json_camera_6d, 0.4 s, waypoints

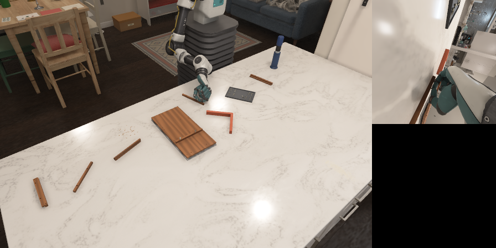R 59 -121 1351, -56 81 -15, 78 46 -42, 0, tips 18 40 106, 20 53 108, 7 43 72, -10 41 64, -22 40 58. Base. Camera 832, -1 -74 -67
{"arm": {"position": [0.059, -0.121, 1.351], "rotation": [0.270, 0.356, 0.894, 0.780, 0.463, -0.420], "gripper": 0.000, "thumb": [0.018, 0.040, 0.106], "index": [0.020, 0.053, 0.108], "middle": [0.007, 0.043, 0.072], "ring": [-0.010, 0.041, 0.064], "little": [-0.022, 0.040, 0.058]}, "base": [0.000, 0.000, 0.000]}

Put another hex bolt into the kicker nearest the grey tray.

{"arm": {"position": [0.059, -0.120, 1.353], "rotation": [0.270, 0.357, 0.894, 0.781, 0.463, -0.420], "gripper": 0.000, "thumb": [0.018, 0.041, 0.106], "index": [0.020, 0.052, 0.107], "middle": [0.007, 0.043, 0.072], "ring": [-0.010, 0.041, 0.063], "little": [-0.021, 0.040, 0.058]}, "base": [0.000, 0.000, 0.000]}
